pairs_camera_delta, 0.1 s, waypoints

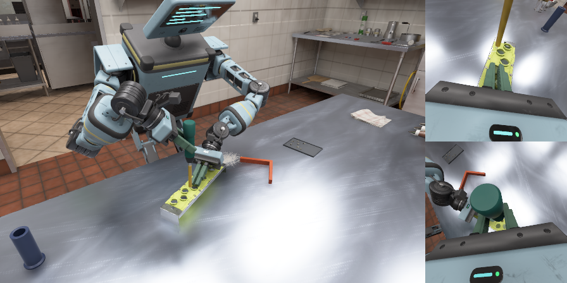R -63 12 727, 68 55 48, 20 48 -85, 29. L -56 135 850, -36 80 -48, -92 -20 35, 7. Base. Camera 601, 0 -87 -49

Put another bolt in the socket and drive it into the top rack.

R: position x=-3 y=+25 z=-14 rotation rx=+0.2 ry=+13.6 rz=+6.1 grip=-29 | L: position x=+1 y=+3 z=+2 rotation rx=+0.4 ry=-0.1 rz=-0.2 grip=+2 | base forward=+0 left=+0 turn_left=+0.0
